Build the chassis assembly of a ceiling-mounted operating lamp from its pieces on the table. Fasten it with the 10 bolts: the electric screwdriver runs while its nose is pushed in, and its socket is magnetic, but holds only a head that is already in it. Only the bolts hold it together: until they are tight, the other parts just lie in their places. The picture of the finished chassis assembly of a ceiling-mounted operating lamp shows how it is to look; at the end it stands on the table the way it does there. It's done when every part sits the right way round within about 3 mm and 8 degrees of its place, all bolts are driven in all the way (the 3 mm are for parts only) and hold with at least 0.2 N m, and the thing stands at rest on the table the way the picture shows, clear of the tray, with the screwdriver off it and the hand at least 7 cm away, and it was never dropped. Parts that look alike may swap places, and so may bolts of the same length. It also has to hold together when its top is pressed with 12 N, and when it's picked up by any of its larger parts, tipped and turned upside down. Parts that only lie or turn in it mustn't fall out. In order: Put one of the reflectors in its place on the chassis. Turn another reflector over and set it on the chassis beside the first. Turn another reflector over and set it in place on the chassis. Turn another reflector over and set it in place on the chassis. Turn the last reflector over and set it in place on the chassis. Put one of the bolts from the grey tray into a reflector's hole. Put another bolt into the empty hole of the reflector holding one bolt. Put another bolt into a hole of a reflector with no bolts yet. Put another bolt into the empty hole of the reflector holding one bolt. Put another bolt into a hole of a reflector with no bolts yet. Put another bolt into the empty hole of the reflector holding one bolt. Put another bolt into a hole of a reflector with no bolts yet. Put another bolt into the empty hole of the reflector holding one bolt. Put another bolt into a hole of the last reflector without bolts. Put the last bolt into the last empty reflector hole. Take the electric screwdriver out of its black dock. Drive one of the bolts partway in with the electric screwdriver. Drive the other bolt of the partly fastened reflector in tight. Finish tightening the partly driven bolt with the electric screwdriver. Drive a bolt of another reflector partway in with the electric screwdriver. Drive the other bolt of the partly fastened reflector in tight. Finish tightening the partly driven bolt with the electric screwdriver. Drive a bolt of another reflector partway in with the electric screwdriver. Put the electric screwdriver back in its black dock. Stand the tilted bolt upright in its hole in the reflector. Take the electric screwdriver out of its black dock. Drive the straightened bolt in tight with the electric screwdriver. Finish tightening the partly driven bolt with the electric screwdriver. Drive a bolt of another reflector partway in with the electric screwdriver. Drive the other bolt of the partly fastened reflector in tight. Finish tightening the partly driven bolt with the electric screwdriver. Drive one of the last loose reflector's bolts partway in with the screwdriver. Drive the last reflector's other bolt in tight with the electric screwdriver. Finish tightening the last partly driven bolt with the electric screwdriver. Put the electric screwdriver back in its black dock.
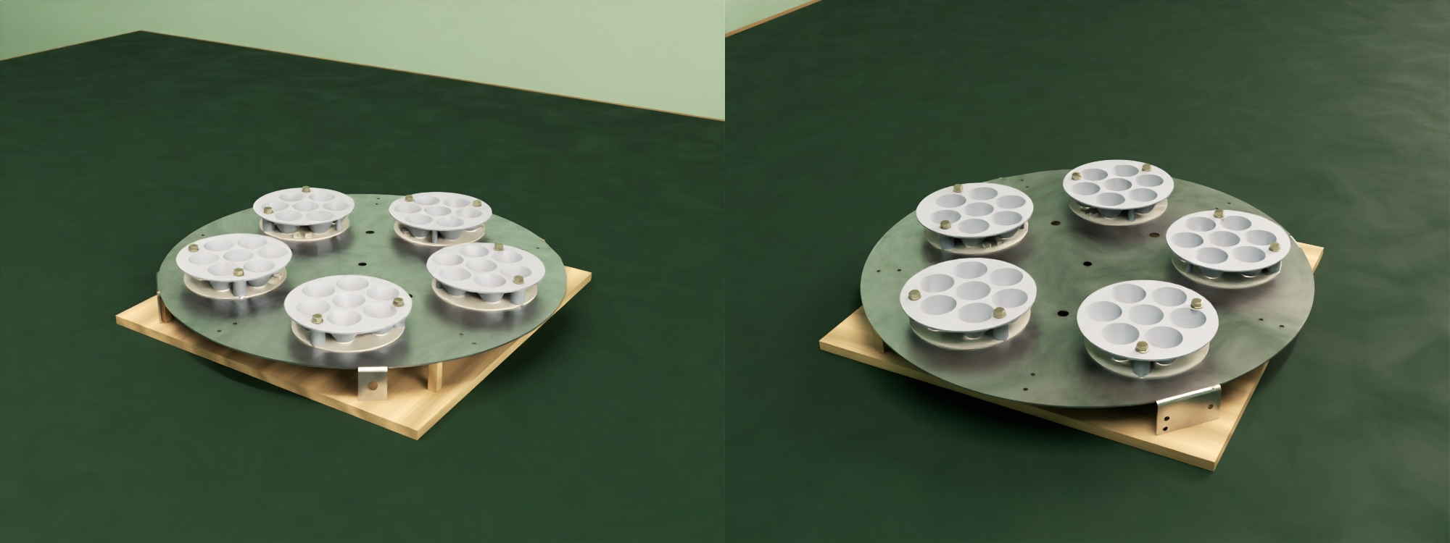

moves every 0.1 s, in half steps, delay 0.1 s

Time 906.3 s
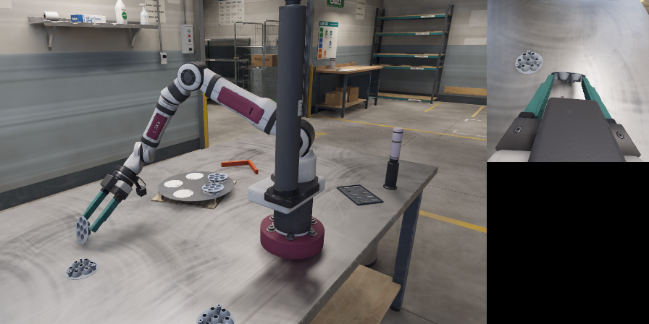C519 R398615454448564444427500568056

R513506512
R516506516
R518510519
R516512516
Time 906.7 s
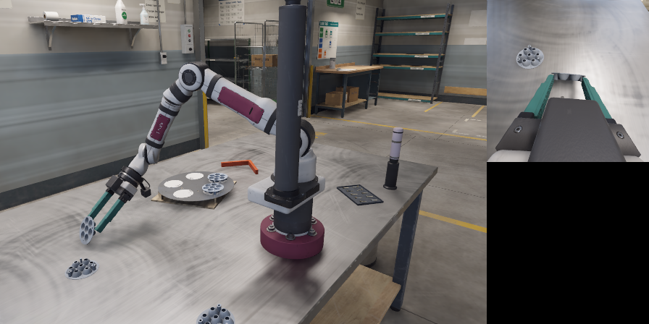C519 R400617457447564444427499568057

R514514514
R513514512
R511516510
R509518507
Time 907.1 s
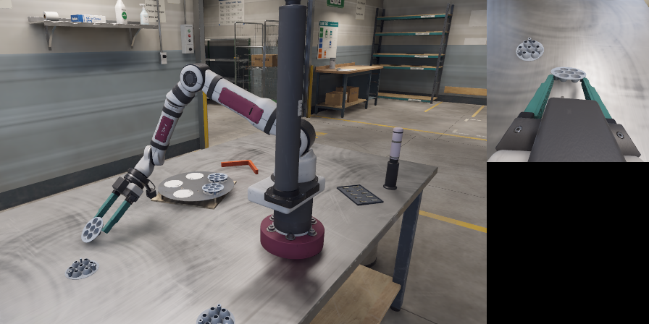C519 R403619460447564444427499568056

R509518507
R507518505
R503516505
R504514503
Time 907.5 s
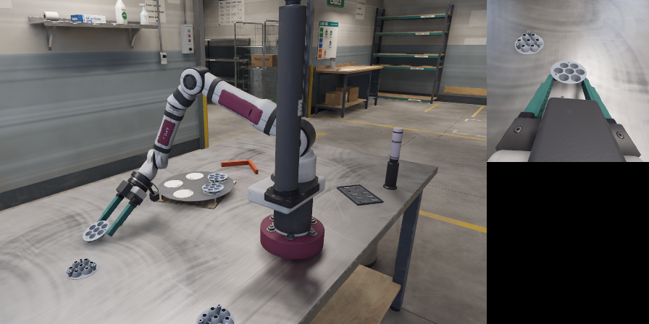C519 R405623461447563444427500568056

R504514501502500498514
R502510500502500498505
hold
R500504498
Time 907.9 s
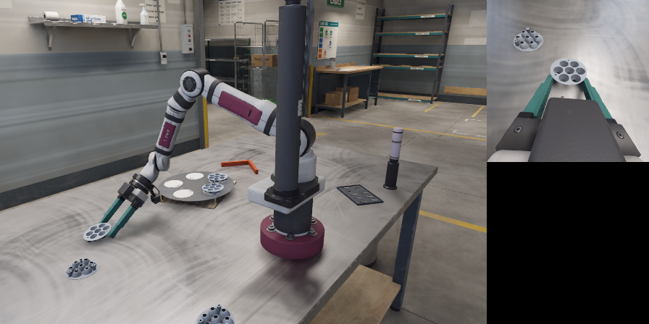C519 R405625462447563444427499568062

R500500500
R503500505
R507500507500500500519
R511500512
